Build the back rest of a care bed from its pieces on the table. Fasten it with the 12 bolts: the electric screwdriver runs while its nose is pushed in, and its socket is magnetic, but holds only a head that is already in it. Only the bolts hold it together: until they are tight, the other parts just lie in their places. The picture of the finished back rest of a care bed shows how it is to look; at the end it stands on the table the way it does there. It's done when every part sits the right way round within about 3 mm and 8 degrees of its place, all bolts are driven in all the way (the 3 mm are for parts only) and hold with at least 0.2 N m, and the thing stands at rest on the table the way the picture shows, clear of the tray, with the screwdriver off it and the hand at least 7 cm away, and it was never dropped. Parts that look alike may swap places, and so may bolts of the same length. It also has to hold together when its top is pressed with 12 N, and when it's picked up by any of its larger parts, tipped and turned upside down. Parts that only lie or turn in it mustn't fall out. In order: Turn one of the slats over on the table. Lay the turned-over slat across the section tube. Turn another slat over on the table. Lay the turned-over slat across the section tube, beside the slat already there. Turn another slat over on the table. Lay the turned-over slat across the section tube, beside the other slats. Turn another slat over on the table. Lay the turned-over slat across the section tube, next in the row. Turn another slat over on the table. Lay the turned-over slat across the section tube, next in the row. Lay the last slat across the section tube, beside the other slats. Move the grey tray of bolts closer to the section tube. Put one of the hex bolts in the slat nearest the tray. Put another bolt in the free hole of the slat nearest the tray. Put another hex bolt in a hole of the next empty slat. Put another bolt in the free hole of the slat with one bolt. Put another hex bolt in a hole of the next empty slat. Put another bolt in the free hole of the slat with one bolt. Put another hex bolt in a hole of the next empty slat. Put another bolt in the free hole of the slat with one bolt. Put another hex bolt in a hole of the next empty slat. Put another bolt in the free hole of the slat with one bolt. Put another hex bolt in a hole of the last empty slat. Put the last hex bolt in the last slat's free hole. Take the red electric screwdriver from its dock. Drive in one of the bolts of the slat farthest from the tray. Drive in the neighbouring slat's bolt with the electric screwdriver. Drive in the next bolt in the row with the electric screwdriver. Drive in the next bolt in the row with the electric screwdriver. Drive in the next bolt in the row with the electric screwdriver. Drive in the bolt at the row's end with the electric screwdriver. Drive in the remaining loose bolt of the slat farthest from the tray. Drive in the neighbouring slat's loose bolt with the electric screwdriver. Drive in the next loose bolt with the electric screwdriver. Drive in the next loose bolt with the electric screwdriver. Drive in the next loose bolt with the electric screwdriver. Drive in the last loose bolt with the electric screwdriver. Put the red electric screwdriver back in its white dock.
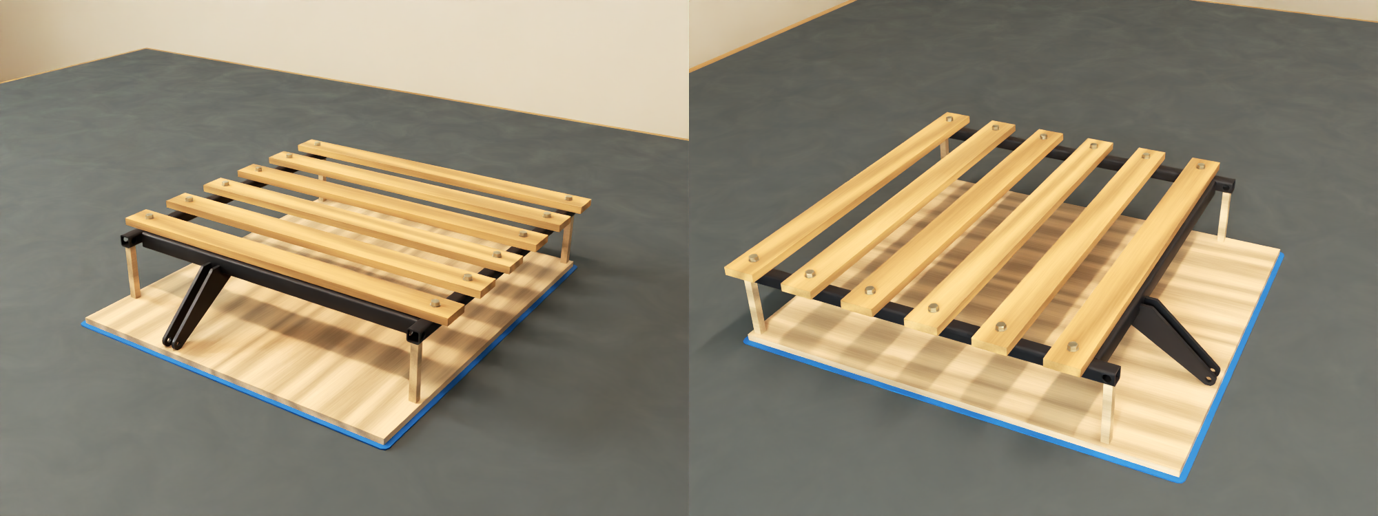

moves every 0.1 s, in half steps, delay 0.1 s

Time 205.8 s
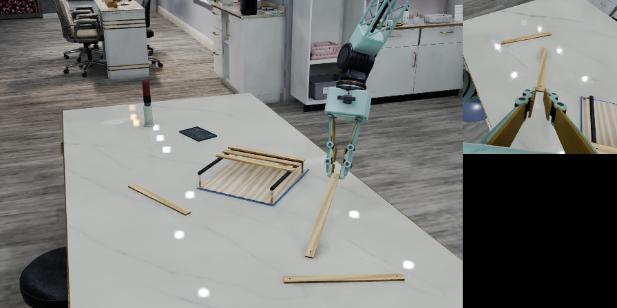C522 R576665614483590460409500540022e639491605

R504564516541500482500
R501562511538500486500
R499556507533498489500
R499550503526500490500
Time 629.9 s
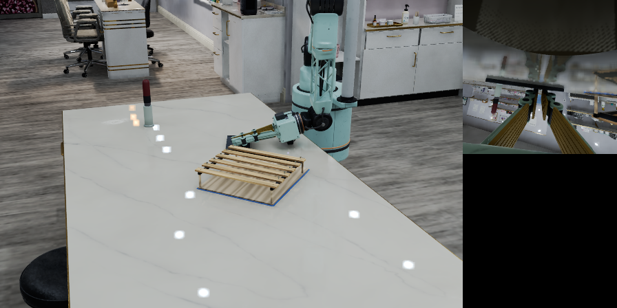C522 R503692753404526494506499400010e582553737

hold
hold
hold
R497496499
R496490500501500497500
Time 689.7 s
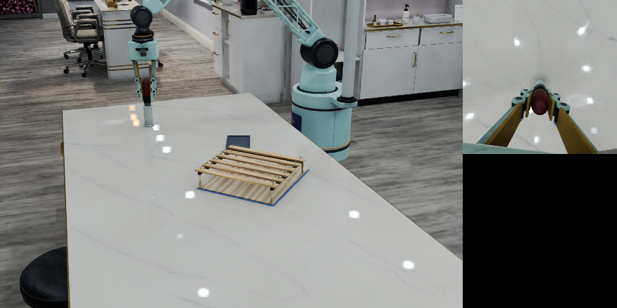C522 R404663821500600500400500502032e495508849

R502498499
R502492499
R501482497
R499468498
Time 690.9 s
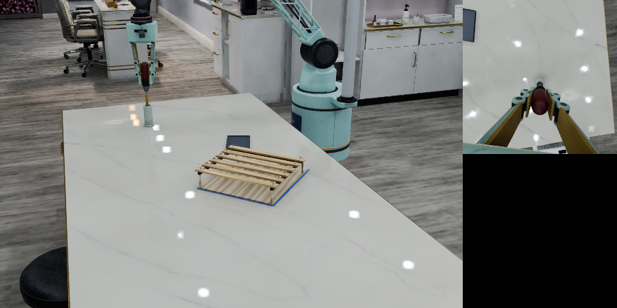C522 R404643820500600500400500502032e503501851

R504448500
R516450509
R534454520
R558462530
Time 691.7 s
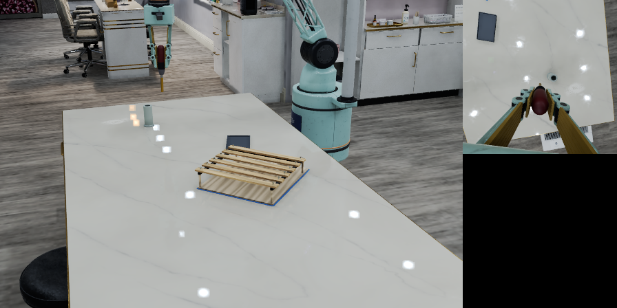C522 R424628829498600499400498502032e523487858

R572524531
R550522521
R529512511
R512504505
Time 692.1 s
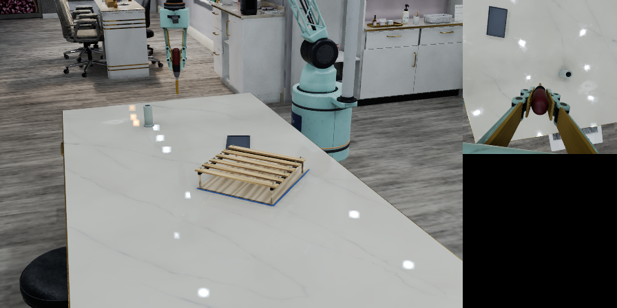C522 R438632835499600499400499502032e533481862

hold
hold
hold
hold
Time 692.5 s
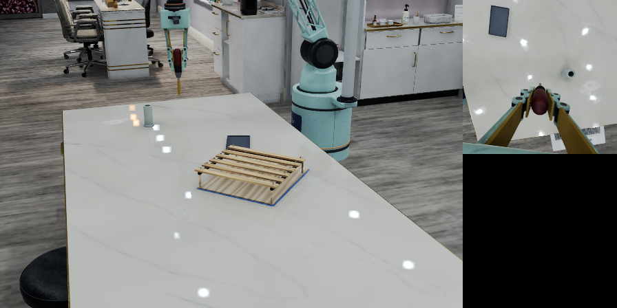C522 R438633835500600500400500502032e532482862

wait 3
B500501500
B500505500
B499509500
B499514500
B500519500
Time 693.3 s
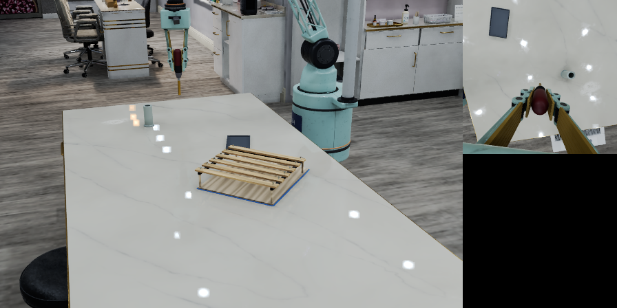C522 R439633833500600500400500502032e533482860

B500523501
B500527501
B500531500
B499535500
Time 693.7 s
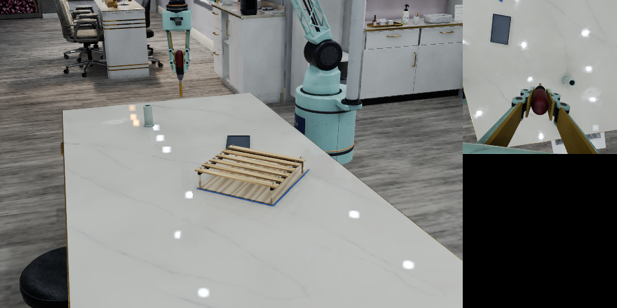C522 R442633824500600500400500501032e536482850

B499540501
B500543501
B500546501
B499550501
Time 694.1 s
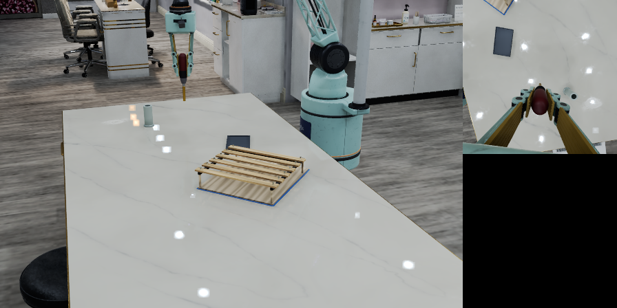C522 R447633807500600500400500501032e541481834

B499553501
B500556501
R500500500 B500558501
B500561500
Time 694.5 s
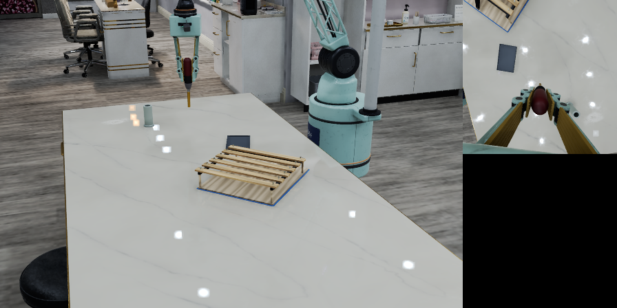C522 R454633784500600500400500501032e548481811

B500564501
B499565501
B499566501
B500568501
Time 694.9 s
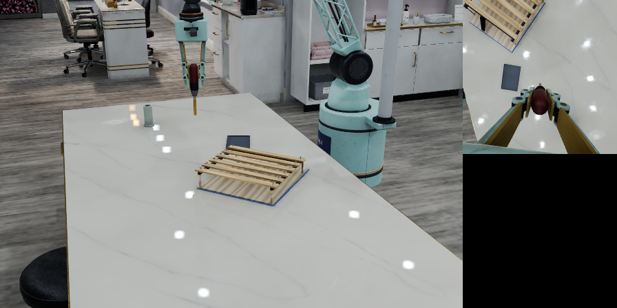C522 R463633757500600500400500501032e556482784

B500569501
B500569501
B500569501
B500570501
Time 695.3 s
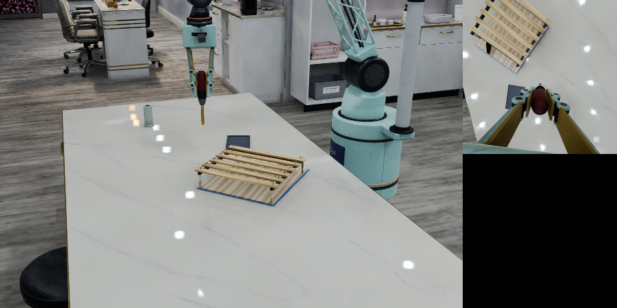C522 R472633728500600500400500500032e565482755

B500569501
B500569501
B500568501
B500567501
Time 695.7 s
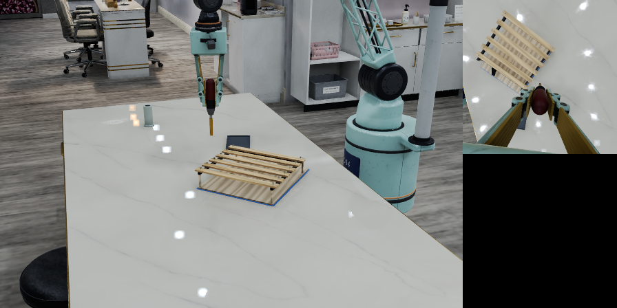C522 R481633698500600500400500500032e574482725

B500565501
B500563501
B500562501
B501560501
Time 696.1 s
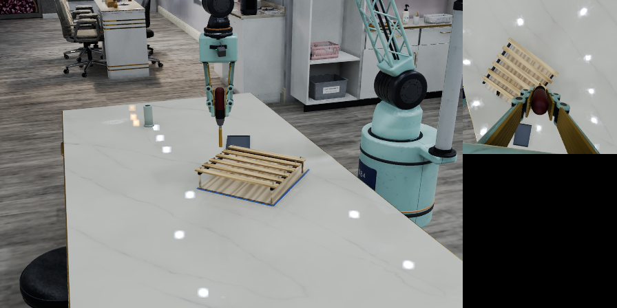C522 R490633669500600500400500500032e583482697

B501557501
B500554501
B500551501
B500547501
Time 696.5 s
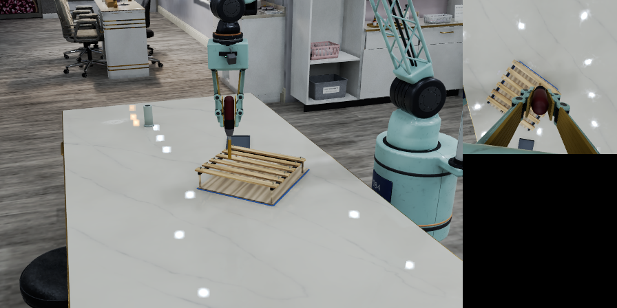C522 R497633644500600500400500499032e590482672

B501544501
B501541501
B500537500
B500533500
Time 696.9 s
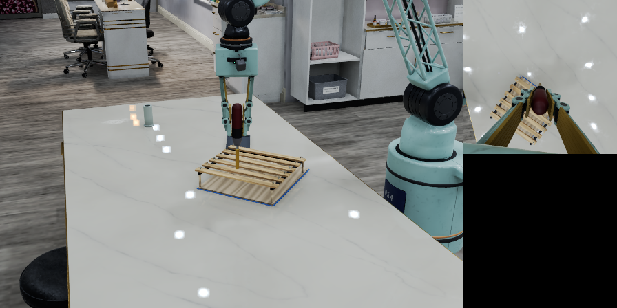C522 R503633625500600500400500499032e596482653

B500528500
B500524501
B501520501
B501516500
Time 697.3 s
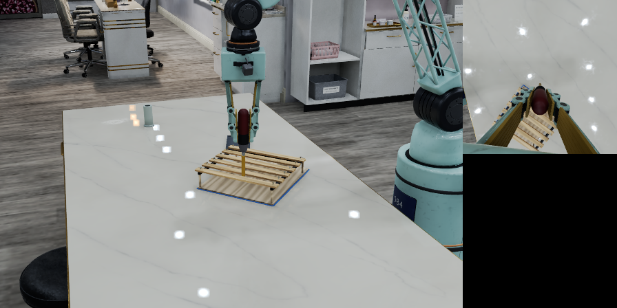C522 R507633612500600500400500499032e600482641

B500511500
B499506500
hold
hold
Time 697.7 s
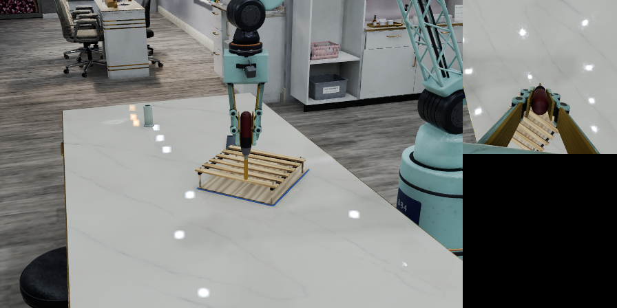C522 R509633607500600500400500499032e602482636

hold
hold
hold
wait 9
R505498504
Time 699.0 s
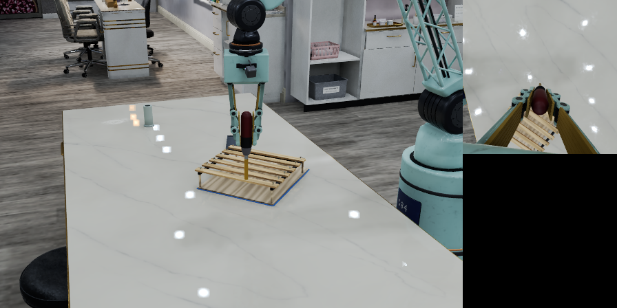C522 R509633607500600500400500499032e602482636

R514496513
R528498530500502500500
R544510551
R553524560500502500500
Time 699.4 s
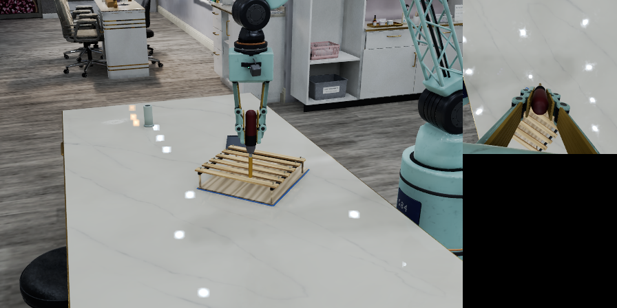C522 R513633612500600500400500500032e605480638

R549534555
R536536542502502499500
R522530524503502496500
R511518512
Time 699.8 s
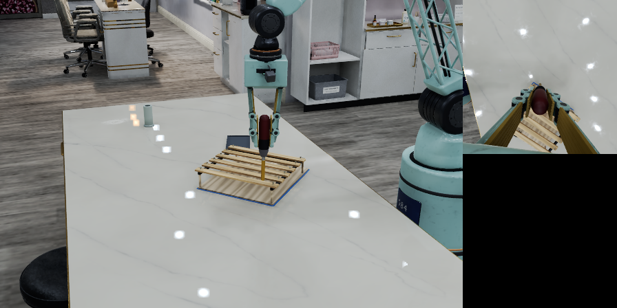C522 R523641623499600499400499501032e609478643

hold
hold
hold
hold
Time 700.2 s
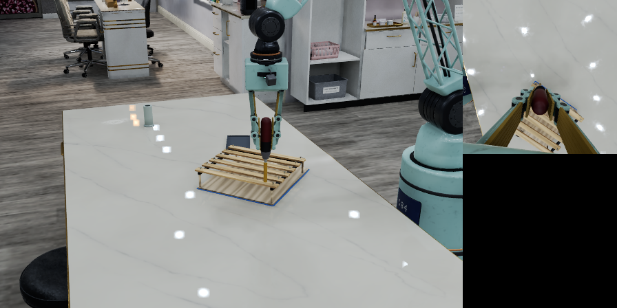C522 R523643624501600500400501501032e608478643

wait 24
R504498503
R510500510
R519500522
R529500532
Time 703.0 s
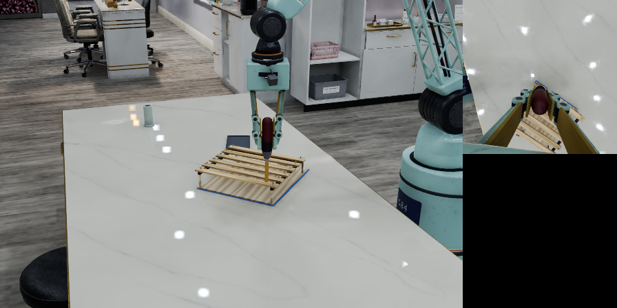C522 R525643625500600500400500501032e609478643

R536502537
R531504536
R522508527
R511514512
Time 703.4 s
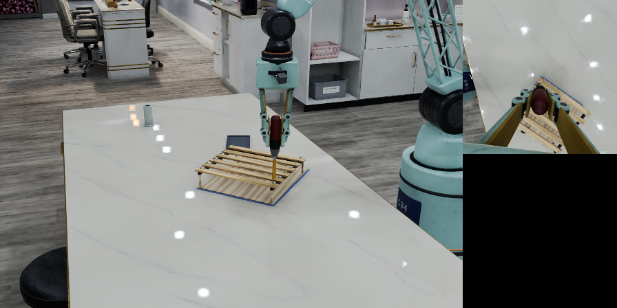C522 R532644633500600499400500501032e614476647

R501518502
R498512501
R501506502
R500504500
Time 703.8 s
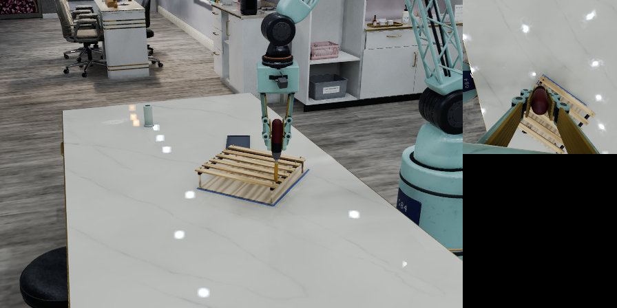C522 R532647634501600500400501501032e611477647

R500506500
hold
R502500499
hold
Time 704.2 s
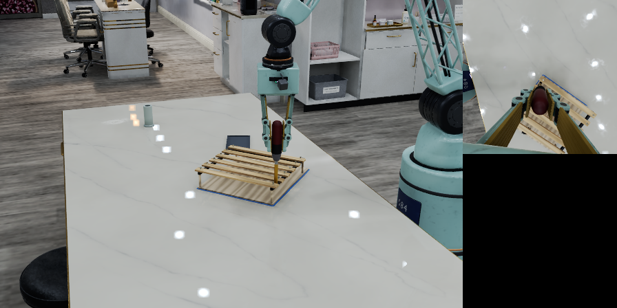C522 R532649634500600500400500501032e611477647

hold
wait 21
R500500500
R500502500
R500502500
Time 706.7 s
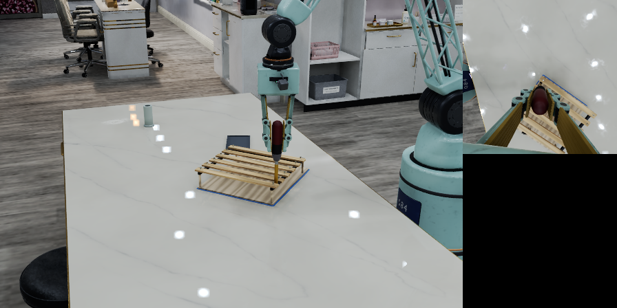C522 R533649634500600500400500501032e611477647

hold
hold
hold
hold
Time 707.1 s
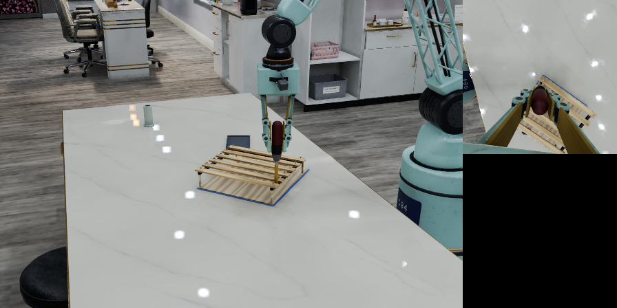C522 R533649634501600500400501501032e611477647

hold
hold
hold
hold
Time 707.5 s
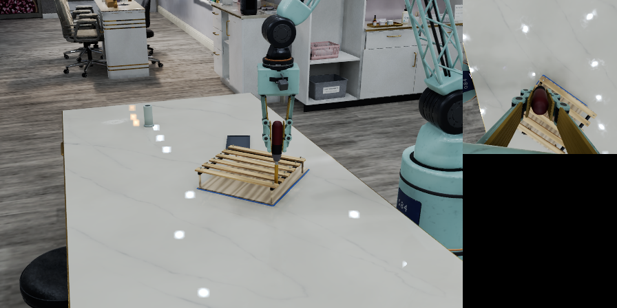C522 R533649634500600500400500501032e611477647

hold
hold
hold
hold
